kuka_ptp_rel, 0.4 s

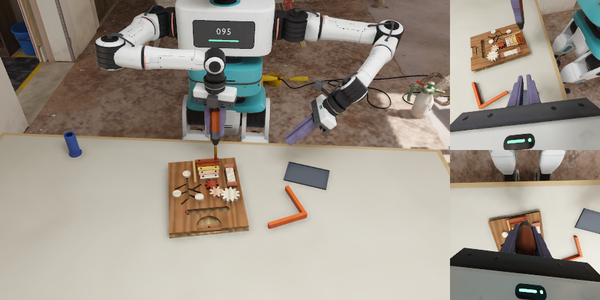R joints 96 17 -94 112 -85 86 -76, 344 -16 166, 0 -1 -100, 16 99 -1, 33. L joints 81 85 -93 118 -59 61 -70, 351 235 149, 0 -64 -77, -100 0 0, 10. Torso joints 346. Base. Camera 1364 76 975, -75 -4 -66, -6 100 0

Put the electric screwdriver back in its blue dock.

R: PTP_REL {A1 0.39, A2 0.05, A3 0.53, A4 0.35, A5 0.32, A6 0.31, A7 -1.49}
R: GRIP(23.5)
L: PTP_REL {A1 0.00, A2 0.07, A3 -0.01, A4 0.09, A5 -0.03, A6 -0.03, A7 0.01}
L: GRIP(9.9)
